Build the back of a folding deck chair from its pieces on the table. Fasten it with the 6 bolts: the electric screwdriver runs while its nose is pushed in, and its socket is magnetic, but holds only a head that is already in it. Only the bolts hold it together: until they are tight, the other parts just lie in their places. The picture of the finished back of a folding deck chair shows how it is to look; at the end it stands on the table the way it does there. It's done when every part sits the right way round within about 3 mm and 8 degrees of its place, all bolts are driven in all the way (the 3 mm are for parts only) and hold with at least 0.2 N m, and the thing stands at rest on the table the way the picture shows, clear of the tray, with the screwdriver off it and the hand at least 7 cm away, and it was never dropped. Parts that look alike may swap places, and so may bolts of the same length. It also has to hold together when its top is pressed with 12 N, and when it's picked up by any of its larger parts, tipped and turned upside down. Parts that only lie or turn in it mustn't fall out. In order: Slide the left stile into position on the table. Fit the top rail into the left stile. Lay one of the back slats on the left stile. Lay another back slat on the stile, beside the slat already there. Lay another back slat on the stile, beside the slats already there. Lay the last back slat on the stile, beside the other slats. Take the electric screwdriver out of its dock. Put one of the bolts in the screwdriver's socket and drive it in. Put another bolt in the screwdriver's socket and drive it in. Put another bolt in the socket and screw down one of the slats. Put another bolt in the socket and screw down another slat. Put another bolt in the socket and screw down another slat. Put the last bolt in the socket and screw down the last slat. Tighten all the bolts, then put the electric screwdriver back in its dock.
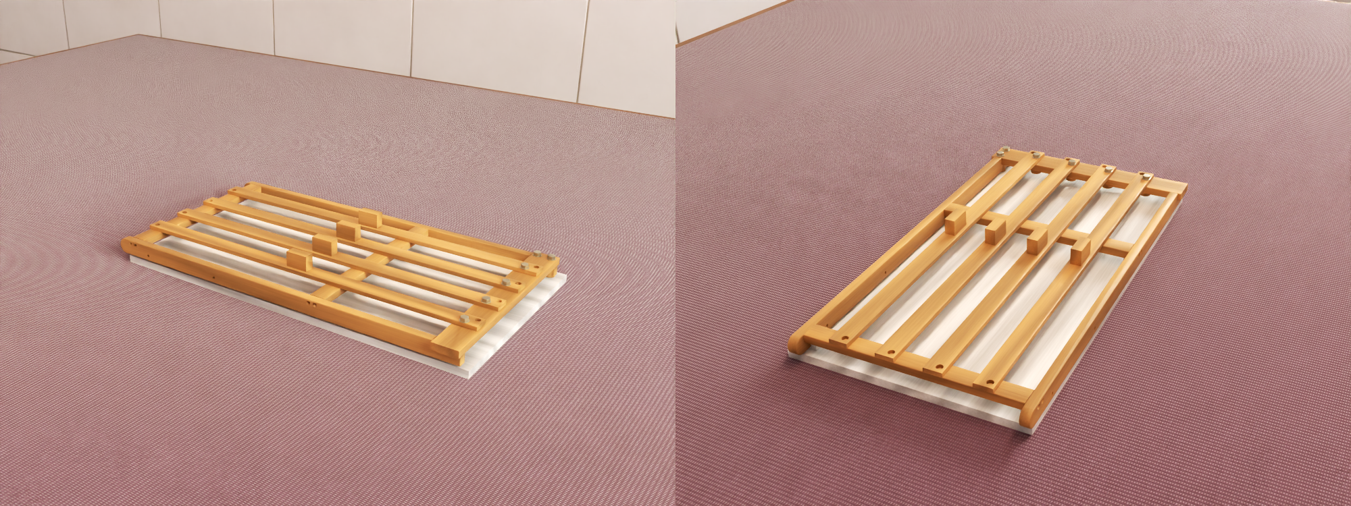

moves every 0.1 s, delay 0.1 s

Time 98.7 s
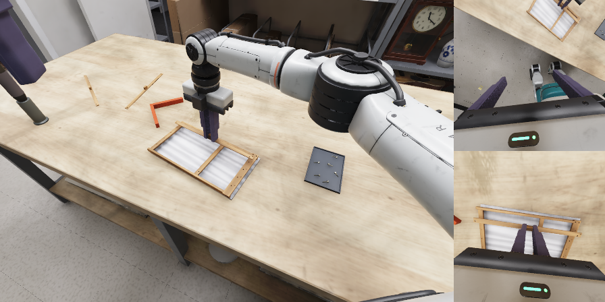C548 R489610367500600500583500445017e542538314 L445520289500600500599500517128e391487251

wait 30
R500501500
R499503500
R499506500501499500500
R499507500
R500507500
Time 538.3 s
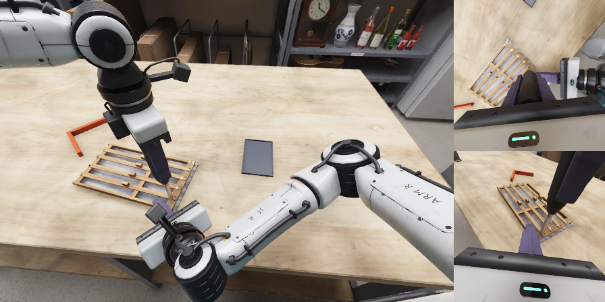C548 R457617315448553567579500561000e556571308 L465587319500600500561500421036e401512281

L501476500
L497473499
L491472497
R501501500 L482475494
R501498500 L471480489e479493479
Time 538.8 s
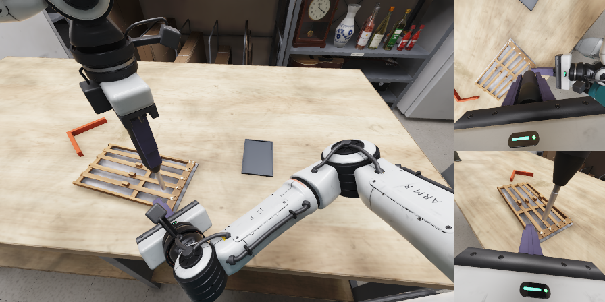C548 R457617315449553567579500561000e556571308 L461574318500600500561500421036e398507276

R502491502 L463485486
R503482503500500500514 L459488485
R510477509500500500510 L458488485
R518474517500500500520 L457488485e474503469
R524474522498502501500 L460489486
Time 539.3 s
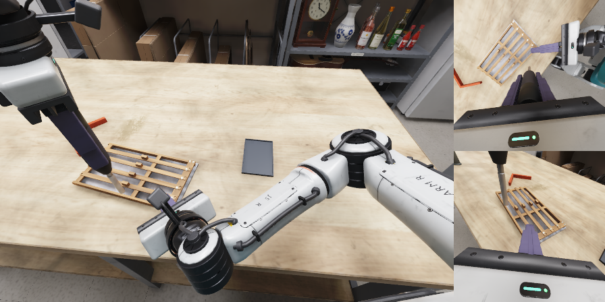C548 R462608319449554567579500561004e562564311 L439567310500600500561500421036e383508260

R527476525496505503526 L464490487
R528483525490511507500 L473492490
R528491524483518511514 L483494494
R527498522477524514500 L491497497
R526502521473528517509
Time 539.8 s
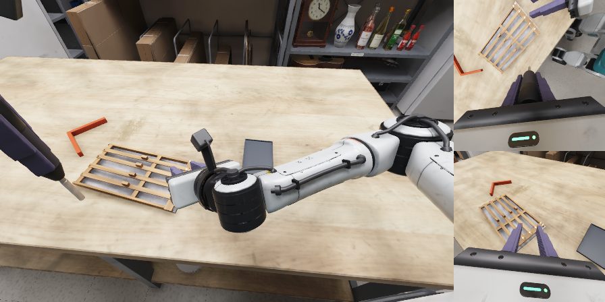C548 R477600332457563564590526535039e579561310 L426564305500600500561500421036e376511251

R525503520472530518500
R525503520473530517509
R525502520474532516500
R525502520476533514510
R525502520477535512500
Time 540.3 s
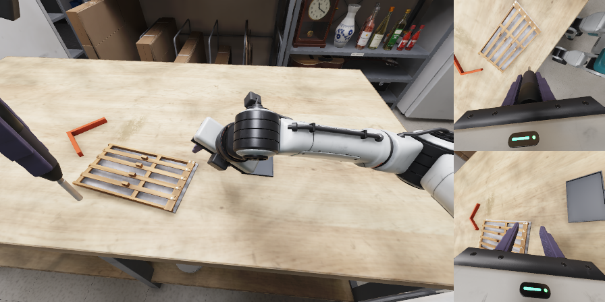C548 R491601343468580550575554461067e586565306 L426564305500600500561500421036e376511251

R525501521478537511509
R525501520479537510500
R525501519479538509509
R525501519480539507500
R525501519482539506510
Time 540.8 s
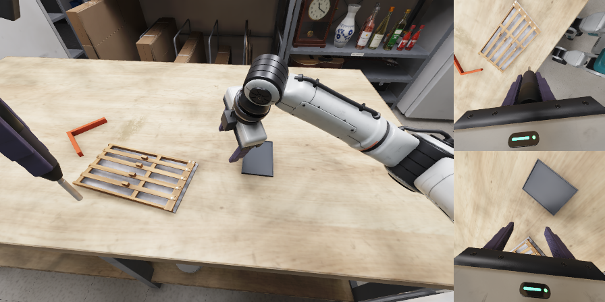C548 R505602354481593532515534407085e583566307 L426564305500600500561500421036e376511251

R526501519484540504500
R526501519486541502509
R526500519487542500500e488487509
R525500518487542498507e489479511
R524499517488540498500e490475510
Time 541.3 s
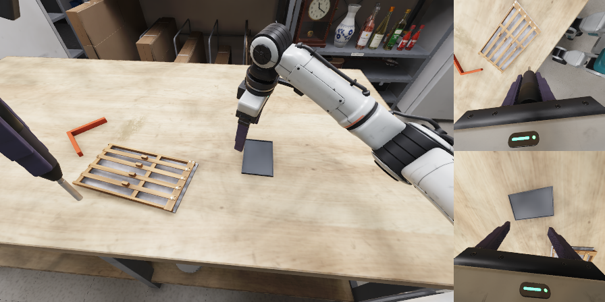C548 R519602364496599513441508420111e577560311 L426564305500600500561500421036e376511251

R521499516489535498500
R517500512492527499500e490486506
R510501507495518499500 L500499500
R506500504498509499500
R502499502500503500505
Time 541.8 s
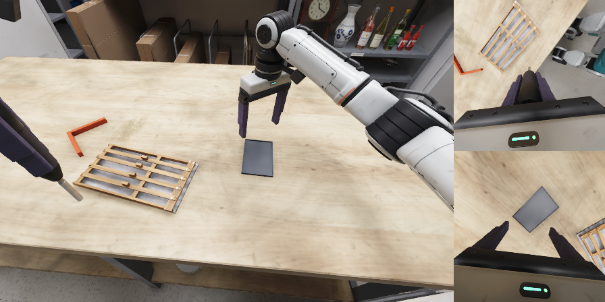C548 R527603370501600499412500452111e572554314 L426564305500600500561500421036e376511251

hold
hold
R500500500500499500497
hold
hold
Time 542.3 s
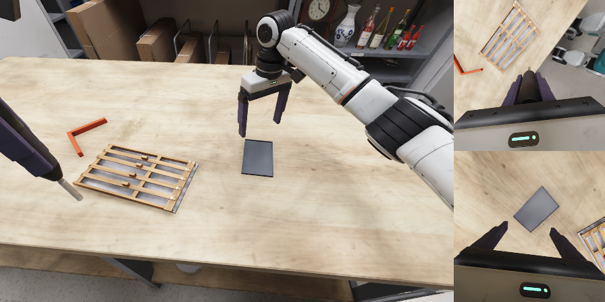C548 R527603370500600499412500453116e572554314 L426564305500600500561500421036e376511251

R500500500500500500496
hold
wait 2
B500500502
R496500500 L498499498500499500500 B500500509
R489500501500498500504 L494499494500497500500 B500500520
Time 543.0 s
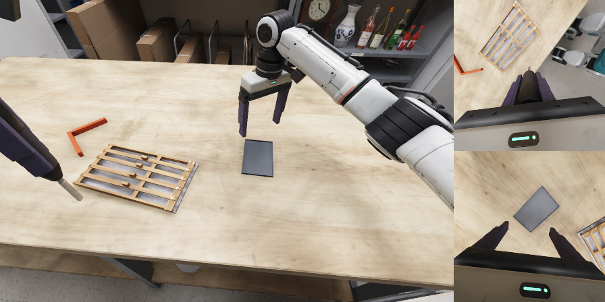C548 R527603370500600499412500453112e571554314 L426564305500600500561500421036e376511250

R480499502500496500500 L488498489500496500500 B500500532
R475499502501495499500 L485498486500496500500 B500500543
R474500502501495499500 L486499486500496500500 B500500552
R477500502500496500497 L488499487500496500500 B500500559
R480500501500497500500 L489498488500496500500 B500500566
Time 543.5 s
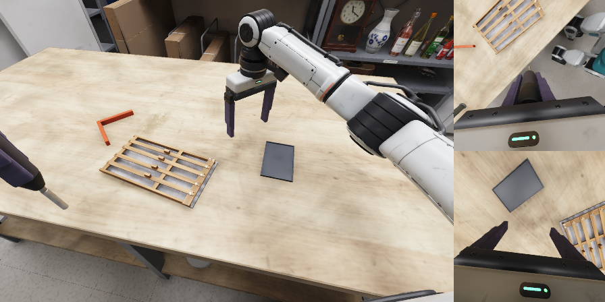C548 R515603371501600499416501446116e558551316 L420564299500600500567500425036e371514240

R482499501501497500500 L491498489499496500500 B500500571
R484499500501497500509 L492499491499497500500 B500500575
R488500500500497501500 L494499494500498500500 B500500577
R492500500 L496498495 B500500578
L499498497500499501500 B500500576
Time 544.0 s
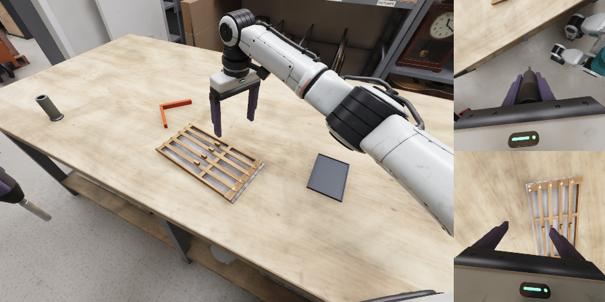C548 R507603372501600499419500441113e550549316 L415564294500600500571500429036e369517234

R501500500 L501498500 B500500573
R506500500501501500500 L503498503500501500500 B500500568
R510500500501502500503 L505499505500502500500 B500500561
R513500500500502500497 L507499507500502500500 B500500553
R517500499500503500500 L509498510500503500500e506492510 B500500544
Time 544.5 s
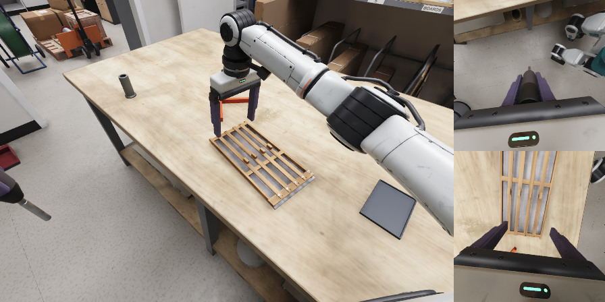C548 R509602372501600500418501443116e555550316 L416564296500600500570500428036e370516238

R520500499500504500500 L511498511500504500500 B500500535
R522500499500504501500 L512498512500504500500 B500500524
R524500498500504501509 L513499513500504500500 B500500513
R526501497500505500500e524503498 L515499514500505500500
R523500498499505500500 L514498512500505501500
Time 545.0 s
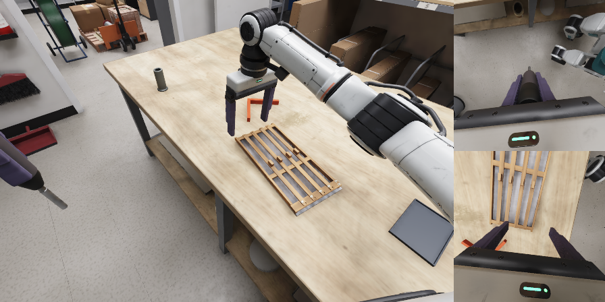C548 R521602371501600500414501449112e569553314 L422564302500600499564500423036e375511248

R516500498499503500500 L509498508501503500500
R508500498 L504499504
R503499499500500500497 L502499501
L501499500500500500500
hold
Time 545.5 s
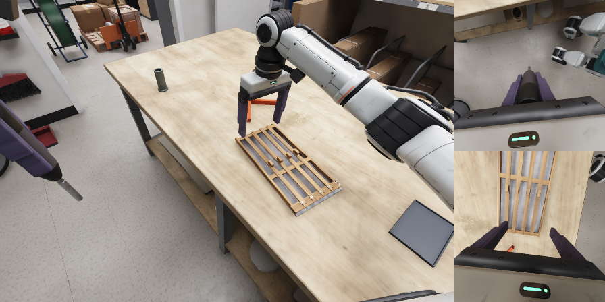C548 R527602370501600500412500452115e573554314 L426564305500600500561500421036e376511251

R500500500500500500509
hold
R500500500
hold
hold
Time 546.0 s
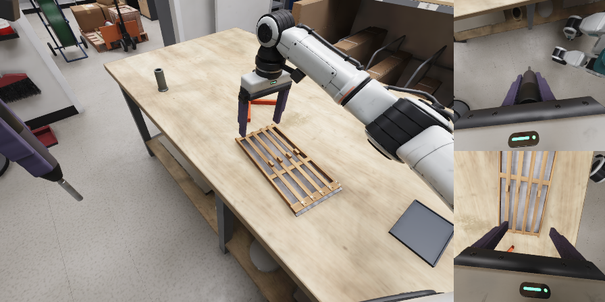C548 R527602370500600500412500452114e572554314 L426564305500600500561500421036e376511251

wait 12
R500502501
R500505502
R499511504
R498517507
R498521509
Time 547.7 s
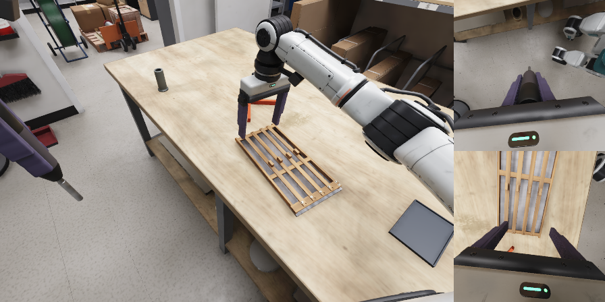C548 R526607372501600499412500452114e571555314 L426564305500600500561500421036e376511251

R498521510
R498517508
R499511505
R499506503
hold
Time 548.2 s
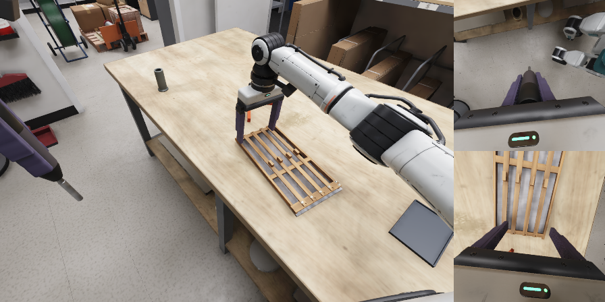C548 R526615375501600499412500452114e567557314 L426564305500600500561500421036e376511251

R500500500
hold
hold
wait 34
R500502500
R499503500
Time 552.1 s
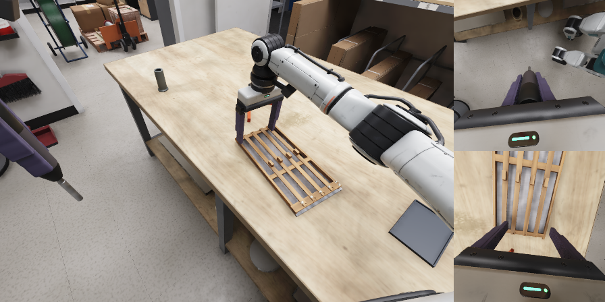C548 R526615376501600500412500452114e567557313 L426564305500600500561500421036e376511251

R499505501
R499505501
R500505500
R500505500
R500505500
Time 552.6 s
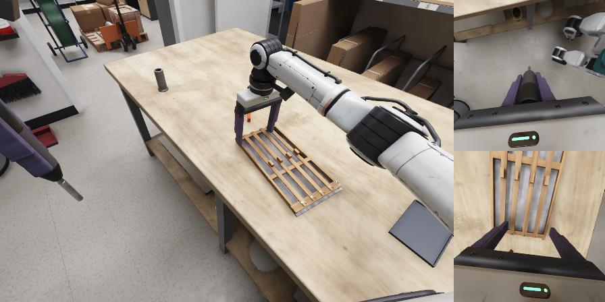C548 R525618376500600499412500452114e566558313 L426564305500600500561500421036e376511251

R500505500
R500505500
R500505500
R500505500
R500504500
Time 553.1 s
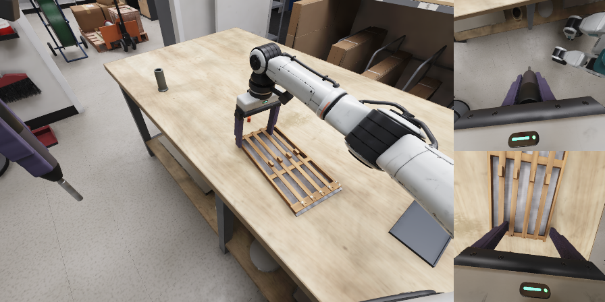C548 R525621376501600500412500452114e565559313 L426564305500600500561500421036e376511251

R500504500
R500503500
hold
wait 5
R500500499500500500497
hold
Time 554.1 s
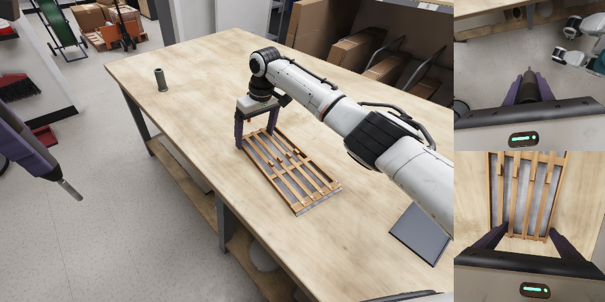C548 R525622376501600500412500452114e565559313 L426564305500600500561500421036e376511251

hold
hold
R500500500500500500497
hold
R500500500500500500497
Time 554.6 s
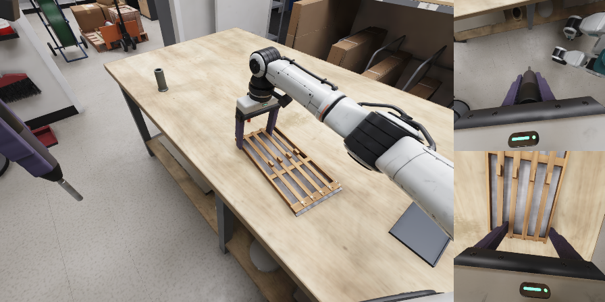C548 R525622376501600500412500452108e565560313 L426564305500600500561500421036e376511251

hold
hold
hold
hold
hold
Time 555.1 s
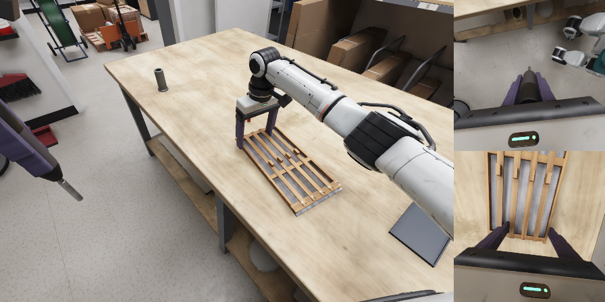C548 R525622376501600500412500452105e565559313 L426564305500600500561500421036e376511251

hold
R500500500500500500503
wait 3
R500499500501500500503
R500499500501500500497
hold
